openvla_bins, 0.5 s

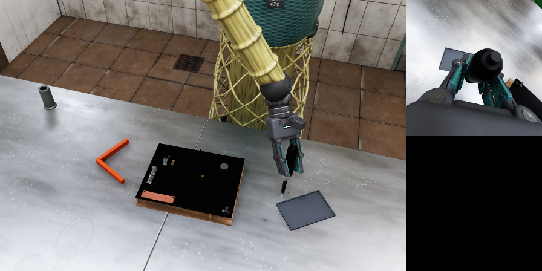R 242 88 1084, 20 97 13, -96 22 -18, 29. Base. Camera 1762, 0 -69 -73

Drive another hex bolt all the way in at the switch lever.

130 126 125 128 98 97 0 128 128 128
